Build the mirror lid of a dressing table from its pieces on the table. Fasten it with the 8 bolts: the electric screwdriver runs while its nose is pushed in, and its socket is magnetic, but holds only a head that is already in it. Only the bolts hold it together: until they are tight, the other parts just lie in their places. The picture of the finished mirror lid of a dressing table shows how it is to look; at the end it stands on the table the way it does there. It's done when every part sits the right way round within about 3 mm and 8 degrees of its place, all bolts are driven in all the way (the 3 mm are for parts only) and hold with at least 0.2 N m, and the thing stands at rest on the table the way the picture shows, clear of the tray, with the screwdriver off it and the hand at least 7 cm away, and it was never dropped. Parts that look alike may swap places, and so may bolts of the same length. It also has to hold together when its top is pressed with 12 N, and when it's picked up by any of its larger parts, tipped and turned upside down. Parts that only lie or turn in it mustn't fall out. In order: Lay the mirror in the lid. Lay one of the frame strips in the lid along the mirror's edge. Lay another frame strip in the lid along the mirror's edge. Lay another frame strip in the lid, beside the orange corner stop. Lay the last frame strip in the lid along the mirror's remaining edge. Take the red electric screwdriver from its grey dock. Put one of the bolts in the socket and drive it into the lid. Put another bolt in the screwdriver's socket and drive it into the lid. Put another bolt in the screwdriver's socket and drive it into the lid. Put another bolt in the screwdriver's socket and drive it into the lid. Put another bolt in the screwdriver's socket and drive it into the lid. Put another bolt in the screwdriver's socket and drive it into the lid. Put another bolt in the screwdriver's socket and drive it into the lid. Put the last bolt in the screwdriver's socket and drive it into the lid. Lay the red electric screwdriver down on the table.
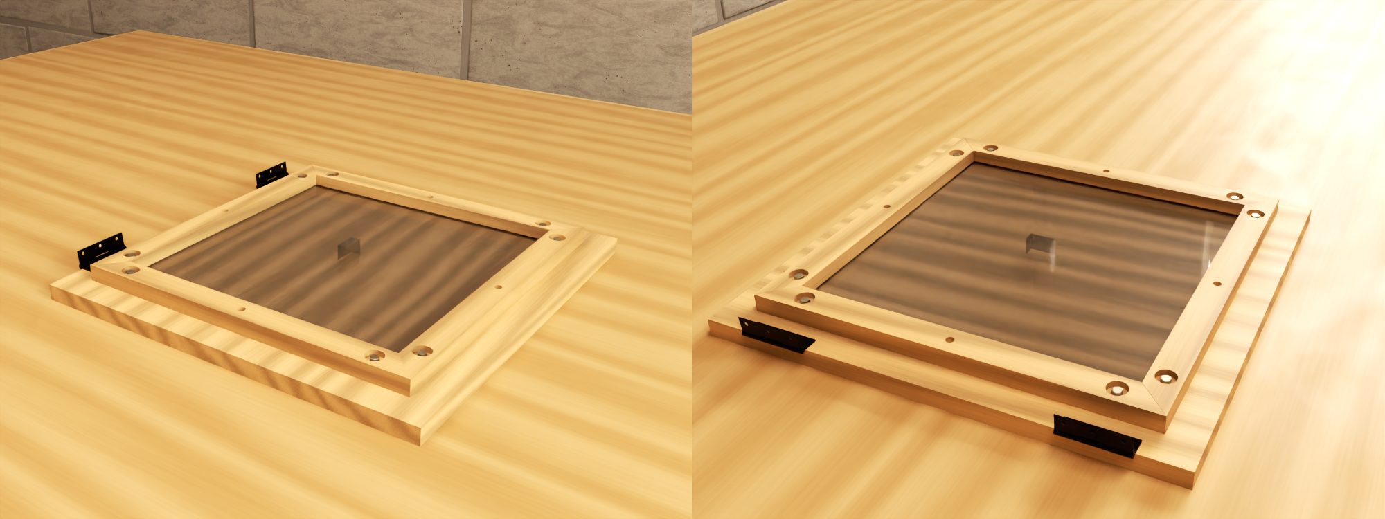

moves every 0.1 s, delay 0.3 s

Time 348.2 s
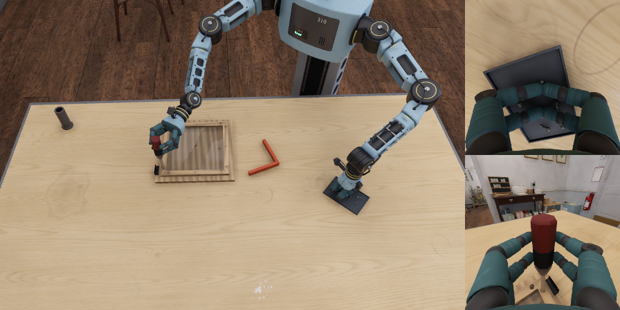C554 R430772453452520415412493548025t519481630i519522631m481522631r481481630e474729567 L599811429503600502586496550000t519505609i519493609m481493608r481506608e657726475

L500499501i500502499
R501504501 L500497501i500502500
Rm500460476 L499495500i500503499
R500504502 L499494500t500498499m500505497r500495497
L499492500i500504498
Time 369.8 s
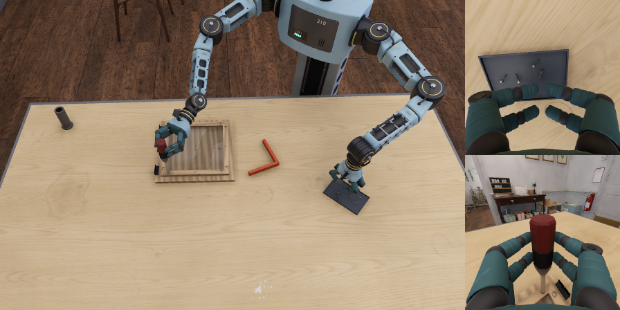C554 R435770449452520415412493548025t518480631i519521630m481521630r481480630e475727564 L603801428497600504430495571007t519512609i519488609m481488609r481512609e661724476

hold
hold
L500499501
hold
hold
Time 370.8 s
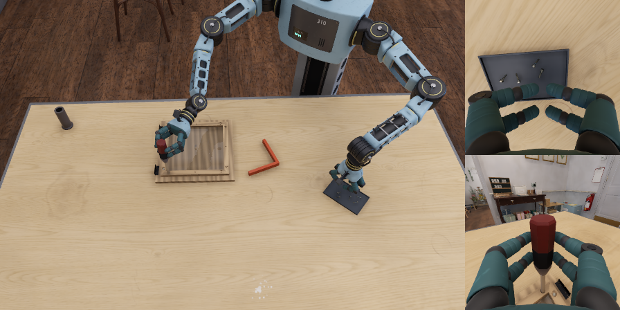C554 R435771449452520415412493548025t519480631i519521630m481521630r481480630e476728563 L603801428497600504430495571007t519512609i519488609m481488609r481512609e660724476

hold
hold
hold
R501504501
hold
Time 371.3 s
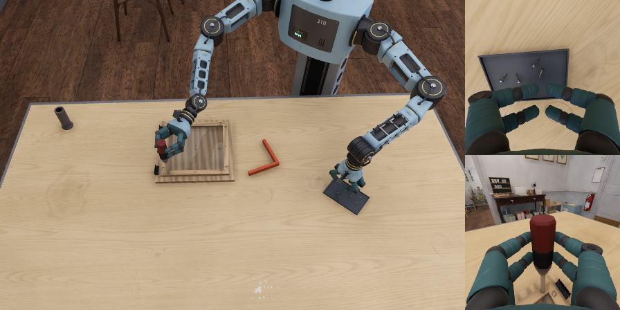C554 R435771449452520415412493548025t519480631i519521630m481521630r481480630e476728563 L603801428497600504430495571007t519512609i519488609m481488609r481512609e660724476

hold
hold
hold
R500504502
hold
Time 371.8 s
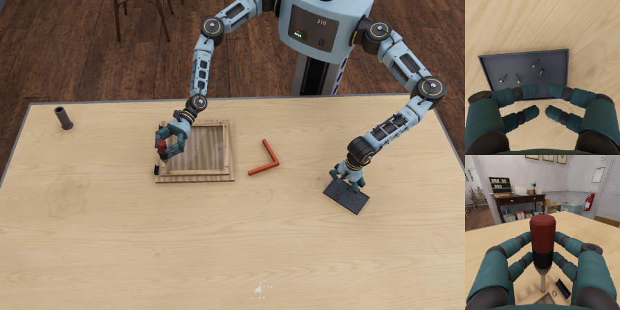C554 R435771449452520415412493548025t519480631i519521630m481521630r481480630e476728563 L603801428497600504430495571007t519512609i519488609m481488609r481512609e660724476

hold
hold
hold
R500504501
hold
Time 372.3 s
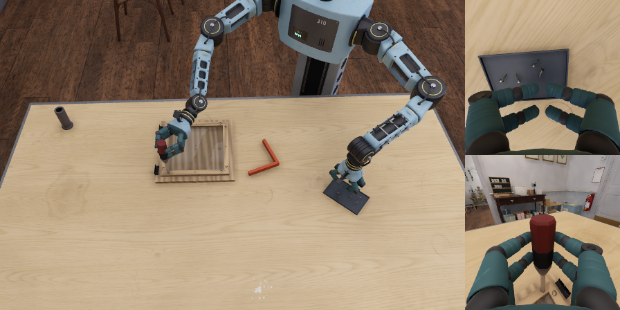C554 R435772449452520415412493548025t519480631i519521630m481521630r481480631e476728563 L603801428497600504430495571007t519512609i519488609m481488609r481512609e660724476

hold
hold
R500504501
hold
Rm499462478
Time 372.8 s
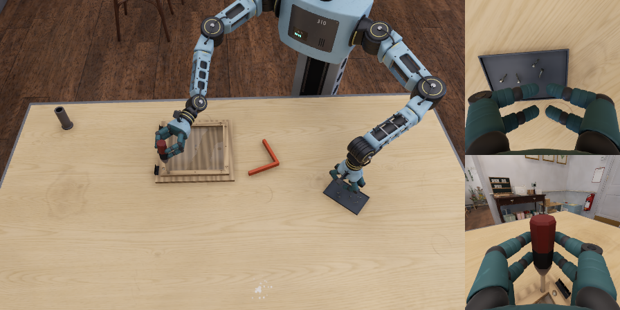C554 R435772449452520415412493548025t519480631i519521630m481521630r481480630e476729563 L603801428497600504430495571007t519512609i519488609m481488609r481512609e660724476

hold
R501504502
hold
hold
R500504501
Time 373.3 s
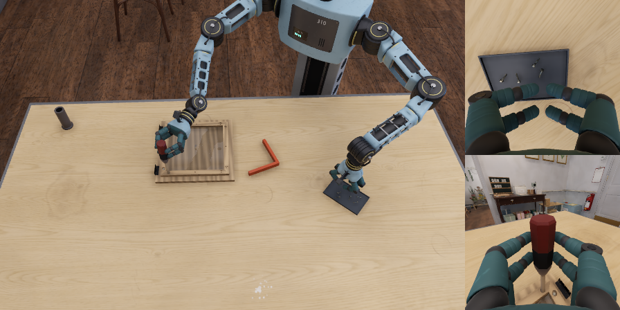C554 R435772449452520415412493548025t519480631i519521630m481521630r481480630e476729563 L603801428497600504430495571007t519512609i519488609m481488609r481512609e660724476

hold
Ri499460476
R500505501m499461477
hold
hold
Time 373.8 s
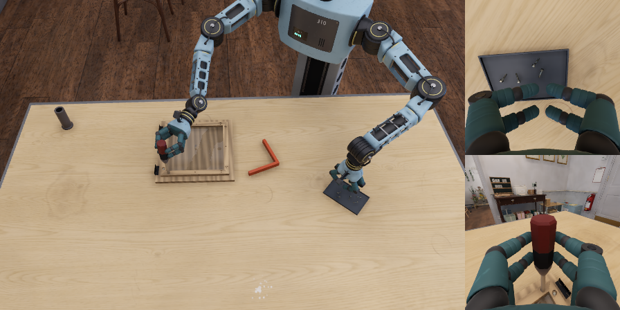C554 R435772449452520414412493547025t519480631i519522631m481522631r481480630e476729563 L603801428497600504430495571007t519512609i519488609m481488609r481512609e660724476

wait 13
L499502500
L499511500499500499500
L499520500e493503498
L499522500499501500500
L499518500
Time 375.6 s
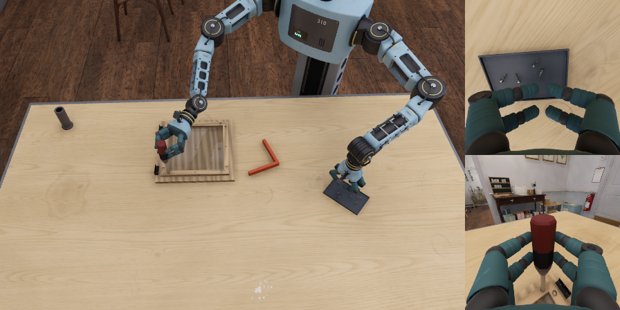C554 R435772449452520415413493548025t519480631i519522631m481522630r481480630e476729563 L603801428497600504430495571007t519512609i519488609m481488609r481512609e660724476

L500513500
L499511501
L499510501
Rt500524490 L499508500
L499505500
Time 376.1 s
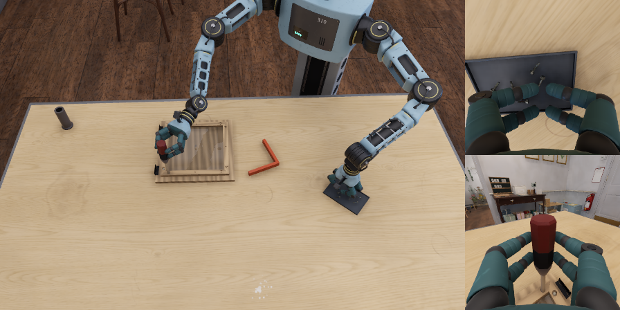C554 R435772449452520415413493548025t519480631i519522631m481522630r481480630e477729563 L603809428497600503431495572007t519512609i519488609m481488609r481512609e658726475

Rm499461477 Lt500501500
Rm499461477
Lm500499501r500501501
Lt500501501i500499501
R500505501
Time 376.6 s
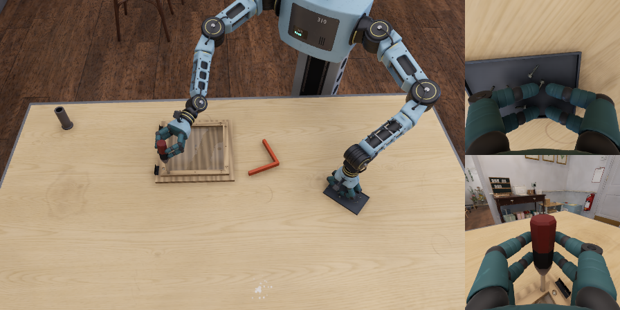C554 R435772449452519415412493548025t519480631i519522631m481522630r481480630e477729563 L602811428497600503431496572007t519512608i519488608m481488608r481512608e657727475

hold
Lr500502502
Lt500501502i500499502m500498502
Lt500502502
hold
Lt500496501i500504501m500504501r500496501
hold
Lt500495500i500505500m500505500r500495500
Lt500495500i500505500m500505500r500495500
Lt500499499i500502499m500501499r500499499
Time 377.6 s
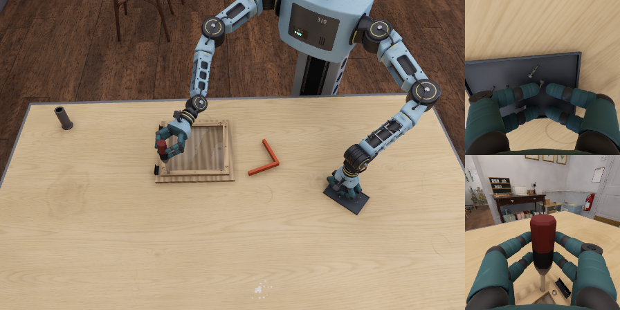C554 R435772449452519415412493548025t519480631i519522631m481522630r481480630e477729563 L602811428497600503431496572006t519511609i519489609m481489609r481511609e657727475

Lt500499499i500503498m500503498r500497498
hold
L500501501t500498500i500503499m500503499r500496499
R500504501 L500499501
L500498501m500503499r500497499
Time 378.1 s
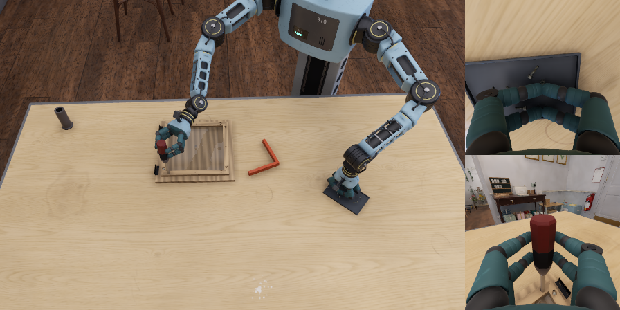C554 R435772449452519415412493548025t519480631i519522631m481522630r481480630e477729563 L602811428497600503431496572000t519506608i519494608m481494608r481507608e657727475

L500497501t500499499
L500495501t500498499m500504498r500496498
L500493501i500503497m500505497r500496497
L499491501i500504498r500495497
L499490501t500497498i500505497m500506496r500495496
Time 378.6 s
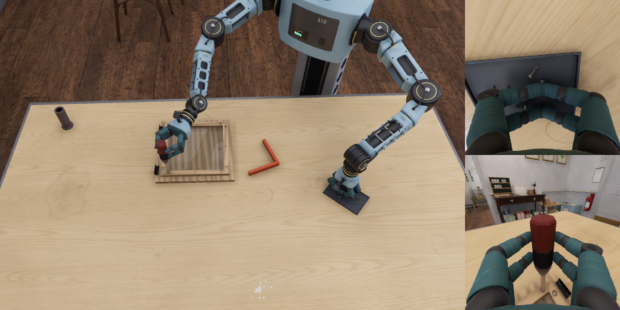C554 R435772449452520415412493548025t519480631i519522631m481522630r481480630e477729563 L602811428497600503431496572000t519505608i519495608m481494608r481506608e657727475

L499490500r500494496
R500505501 L500491500t500496497i500506495m500507495r500493495
hold
L500497501t500495496i500507494m500508494r500492494
hold
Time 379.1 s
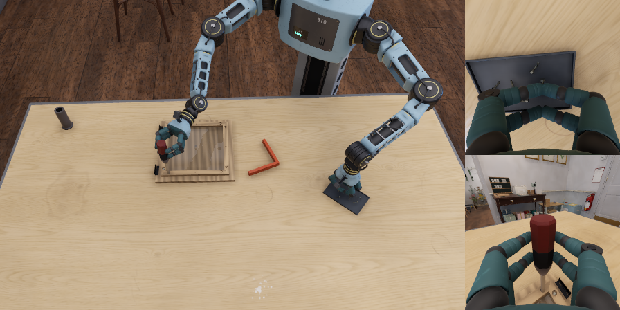C554 R435772449452520415412493548025t519480631i519522631m481522630r481480630e477729563 L602807428497600503431496572000t519505608i519495608m481494608r481506608e658726476

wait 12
R500504502
R500503502 L499498501
R500500502 L499495501
R500496501 L497490502500501500500
R501490502 L495486503500503500500
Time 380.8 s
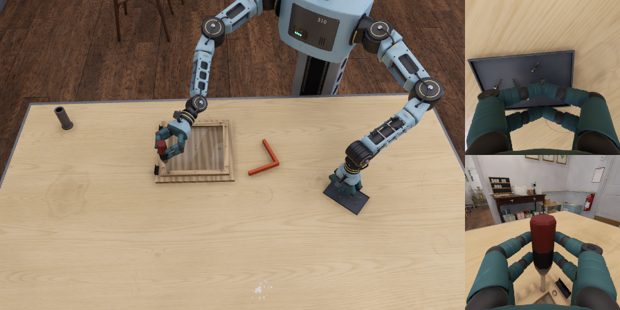C554 R435772449452520415412493548025t519480631i519522631m481522630r481480630e477729563 L603806428497600503431496572000t519505608i519495608m481494608r481505608e659725476

R503485504500500497500 L491483505500505500500
R506480506499501495500 L488481507500507500500
R510477510498502492500 L485482511500509500500
R514479512497502489500 L481485513500512500500
R517484515497503485500 L477489514500514500500
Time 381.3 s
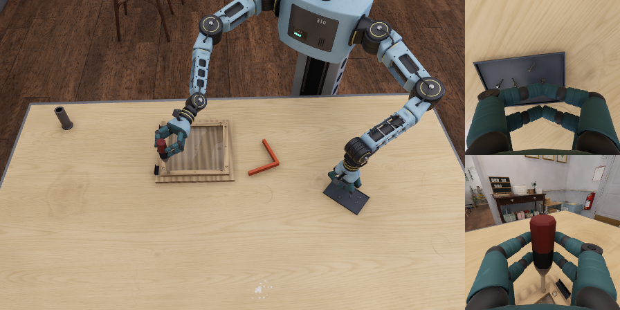C554 R435769449452521415412494548025t519480631i519522630m481521630r481480630e475726564 L600801429497600503434496575000t519505608i519495608m481494608r481505608e659724476

R520490517496503481500 L475492514500515500500
R522494519496504479500 L474493515500515500500
R524497520495504478500 L473494516500516500500
R525499520495504478500 L473494517500516500500e482499492
R525501520496504477500 L473494516500516500500
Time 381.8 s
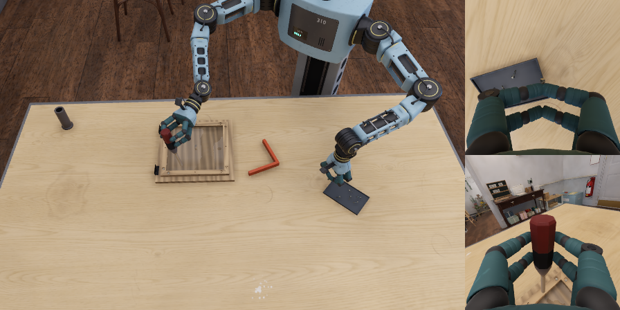C554 R443763454453527416415514551025t519480631i519522630m481521630r481480630e470719571 L590796434498600504449496586000t519505608i519495608m481494608r481505608e656723474

R525503521496505477500 L473494516500516500500
R525505521496505477500 L473494516500516500500
R525508521495504478500 L473495516500516501500
R525510521495504478500 L473495516500516501500
R526511521495504477500 L474494516500516501500
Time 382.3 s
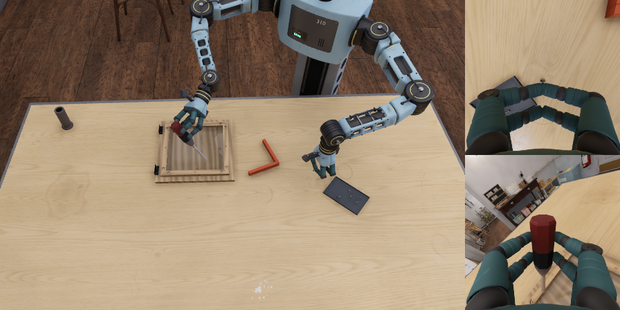C554 R455763463459537417429545555025t519480631i519522630m481522630r481480630e466718579 L577793440499600504472496596000t519505608i519495608m481494608r481505608e649724471

R526512521496505477500 L474494516500516500500
R526514521496505477500 L474493516500516500500
R525516521496505477500 L473494516500515500500
R525519522495504477500 L473493516500515501500
R525520522495504477500 L473493516500516501500
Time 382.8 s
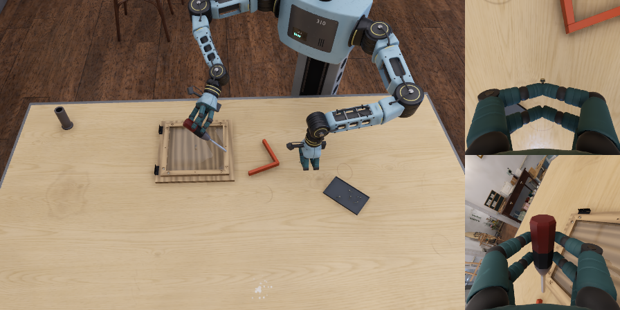C554 R468767471467544417453568555025t519480631i519522630m481522630r481480630e464721587 L564791447500600504496496600000t519505608i519495608m481494608r481505608e641724469

R525522522495504478500 L473493516500516500500
R524522521496504478500 L473494516500516500500e472497499
R524523518496504479500 L473495515500514500500
R525522516496504481500 L473495515500513501500
R526519512497503484500 L475495514500511501500t500496497
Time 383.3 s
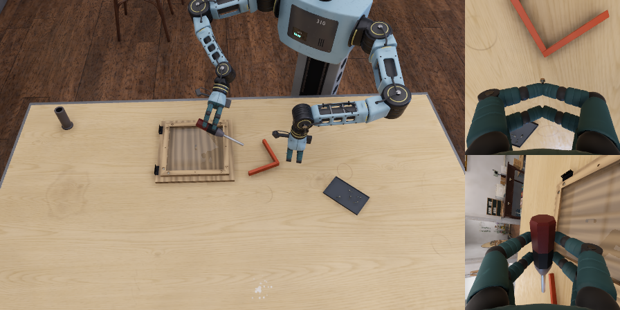C554 R479775480477548416483583552025t519480631i519521630m481522630r481480630e463727594 L551788454501600504520496598000t519505608i519495608m481494608r481505608e630725468

R526515508498502487500 L477496513500509501500
R524510503498502490500 L481497511499506500500
R521507501499501493500 L484499509499504500500
R517504499 L489500507
R513501499500500498500 L493500505500501501500
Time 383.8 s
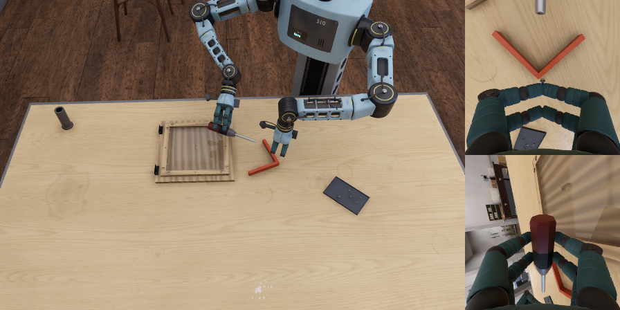C554 R490783485485549414508587549025t519480631i519521630m481522630r481480630e465734598 L538787460501600504537495593000t519505608i519495608m481494608r481505608e619724468

L497500503
R504498500
hold
R501499500
hold
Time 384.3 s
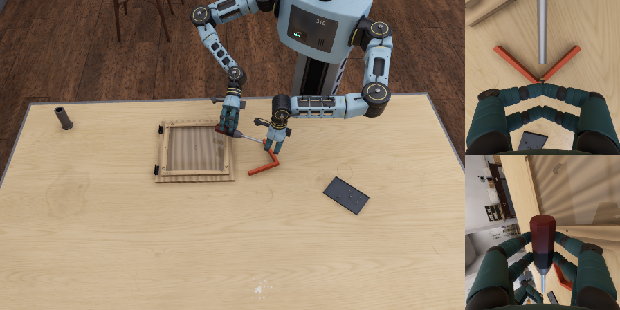C554 R496785485487550414513587548025t519480631i519521630m481522630r481480630e466737596 L534787463501600504540496592000t519505608i519495608m481494608r481505608e614725469

Rm499461477
Rm499461477
Rm499461477
Rm499461477
Rm499461477
Rm499461477
Rm499461477
Rm499461477r499536480
Rm499461477r499536480
Rm499461477
Rm499461477
Rm499461477
Rm499461477
Rm499461477r499537480
Rm499461477r499537480
Rm499461477r499537480
R502497501i499461476m499461477r499537480
R504495500i499461476m499461477r499537480
R505494500i499461476m499461477
R506495499i499461476m499461477r499537479
R506497499i499461476m499461477r499537479
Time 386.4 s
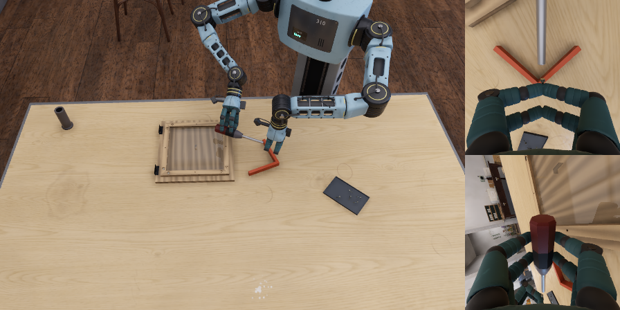C554 R496785485487550414513587548025t519480631i519521630m481522630r481480631e466737596 L534787463501600504540496592000t519505608i519495608m481494608r481505608e614725469

R506498499i499461476m499461477r499537479
R506499499i499461476m499461477r499537479
R506499498i499461476m499461477r499537479
R507499498i499461476m499461477r499537479
R506499499i499461476m499461477r499537479
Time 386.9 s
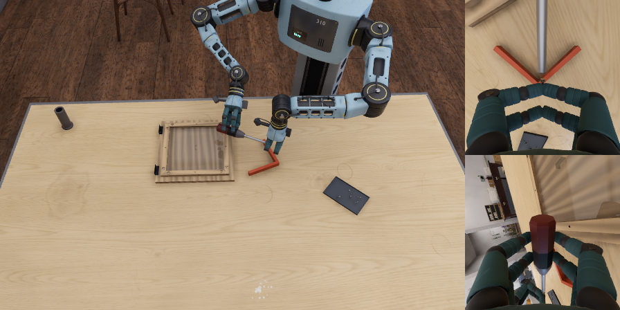C554 R498783484487550414513587548025t519480631i519521630m481521630r481480631e466737595 L534787463501600504540496592000t519505608i519495608m481494608r481505608e614725469

R506499499i499461476m499461477r499537479
R506499499i499461476m499461477r499537479
R507498499i499461476m499461477r499537479
R507498499i499461476m499461477r499537479 Li500508494
R507498499i499461476m499461477r499537479
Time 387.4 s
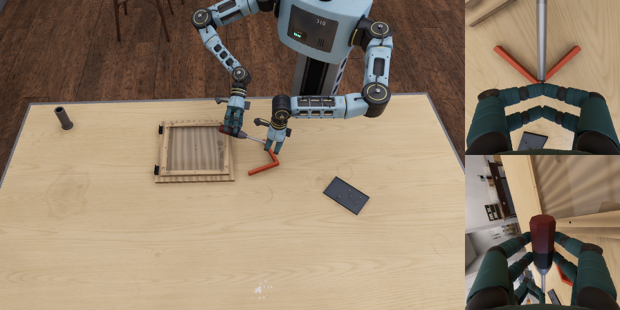C554 R500784483487550414512587548025t519480631i519521630m481521630r481480631e467738593 L534787463501600504540496592000t519505608i519495608m481494608r481505608e614725469

R508498498i499461476m499461477r499537479
Ri499461476m499461477r499537479
R506499499i499461476m499461477r499537479
Ri499461476m499461477r499537479
Ri499461476m499461477r499537479
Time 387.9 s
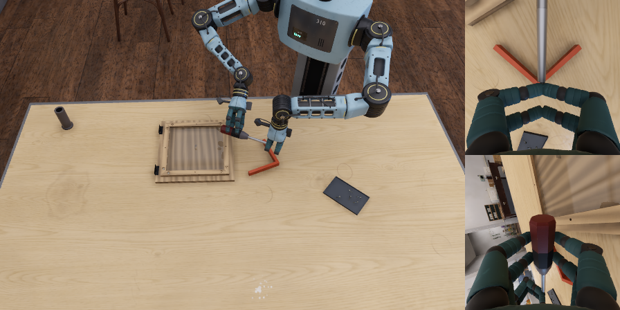C554 R502784482486550414512587548025t519480631i519521630m481521630r481480631e467738592 L534787462501600504540496592000t519505608i519495608m481494608r481505608e614725469

R503498501i499461476m499461477r499537479
R500498501i499461476m499461477r499537479
R499498502i499461476m499461477r499537479 Li500507494m500507495r500493495
R498498502i499461476m499461477r499537479 Lm500508495
R499498502t500525489i499461476m499461477r499537479 Lr500492494
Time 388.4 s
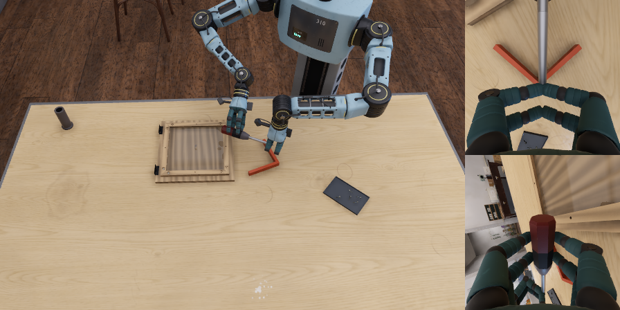C554 R503784482486550414512587548025t519480631i519521630m481521630r481480631e467738591 L534787462501600504540496592000t519505608i519495609m481494608r481505608e614725469

Ri499461476m499461477r499537479 Lt500495496m500508494
Ri499461476m499461477r499537479
Ri499461476m499461477r499537479
Ri499461476m499461477r499537479
Ri499461476m499461477r499537479
